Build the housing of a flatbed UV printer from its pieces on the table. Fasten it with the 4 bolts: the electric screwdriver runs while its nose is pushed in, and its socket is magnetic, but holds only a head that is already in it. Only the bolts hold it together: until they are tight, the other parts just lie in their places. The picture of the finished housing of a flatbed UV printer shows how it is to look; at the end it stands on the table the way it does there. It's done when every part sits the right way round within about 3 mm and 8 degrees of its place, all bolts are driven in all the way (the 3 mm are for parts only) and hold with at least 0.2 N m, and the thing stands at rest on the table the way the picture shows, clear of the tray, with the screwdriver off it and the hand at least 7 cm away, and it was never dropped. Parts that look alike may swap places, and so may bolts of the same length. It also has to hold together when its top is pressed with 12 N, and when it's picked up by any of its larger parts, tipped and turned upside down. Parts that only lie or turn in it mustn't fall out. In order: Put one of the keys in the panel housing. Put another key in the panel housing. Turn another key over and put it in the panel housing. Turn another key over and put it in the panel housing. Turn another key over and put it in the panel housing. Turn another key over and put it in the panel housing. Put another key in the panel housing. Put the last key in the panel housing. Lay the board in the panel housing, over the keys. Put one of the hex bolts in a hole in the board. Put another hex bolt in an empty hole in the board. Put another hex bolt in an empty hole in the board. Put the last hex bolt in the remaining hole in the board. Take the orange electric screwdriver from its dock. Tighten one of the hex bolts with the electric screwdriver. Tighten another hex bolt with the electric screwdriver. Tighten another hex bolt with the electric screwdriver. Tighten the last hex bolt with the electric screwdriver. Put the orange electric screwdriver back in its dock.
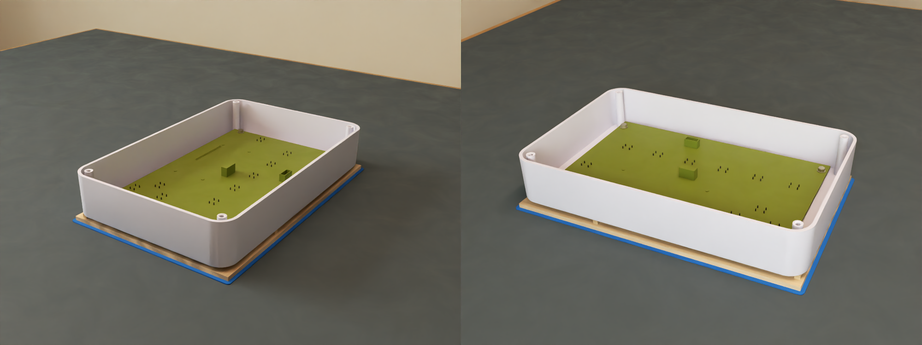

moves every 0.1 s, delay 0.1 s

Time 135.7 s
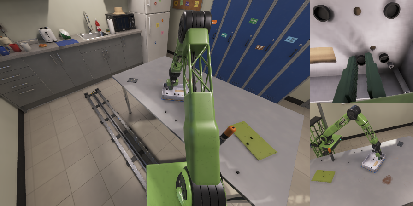C545 R544679477499598518401501490015e545523399 E496546

R500504498489500499500
R500504499489500499500
R500504499490500499500
R500502499493500500500
R500502500495500500500
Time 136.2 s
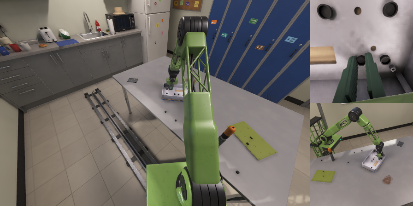C545 R544680477500600501401500490015e545527402 E496546

R500502500
R500502500
hold
hold
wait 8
R500502500500500500514
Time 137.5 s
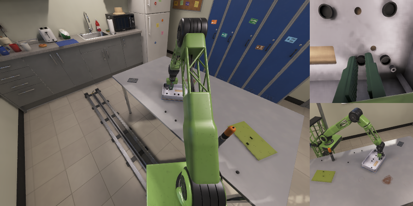C545 R544680477500600498401500490015e545529403 E496546

R500502500500500500506
hold
hold
hold
hold
hold
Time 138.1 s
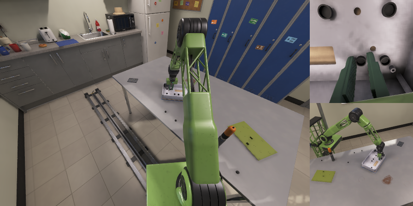C545 R544680477500600498401500490021e545529403 E496546

hold
hold
hold
hold
hold
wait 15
